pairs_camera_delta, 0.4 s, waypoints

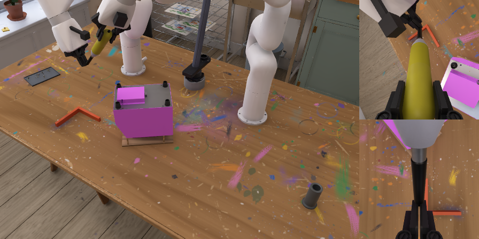R -372 -229 1250, 37 83 41, -55 55 -62, 2. L -243 -284 1089, -48 58 66, 83 5 56, 33. Camera 928, 1 -75 -66

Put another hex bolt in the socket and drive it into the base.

R: position x=+1 y=+0 z=+0 rotation rx=-0.1 ry=+0.0 rz=-0.2 grip=-2 | L: position x=+0 y=+0 z=-1 rotation rx=-9.7 ry=+5.4 rz=+14.0 grip=-33
